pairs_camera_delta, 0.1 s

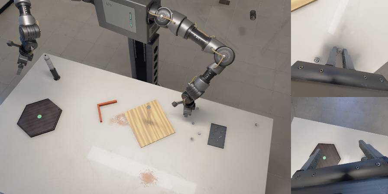R -733 -187 1461, -55 51 66, -10 -82 56, 110. L 259 107 1596, 3 56 83, 11 -83 55, 18. Base. Camera 1402, -3 -56 -83

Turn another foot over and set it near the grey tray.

R: position x=+0 y=+0 z=+0 | L: position x=+0 y=+0 z=-1 grip=+12 | base forward=+0 left=+0 turn_left=+0.0
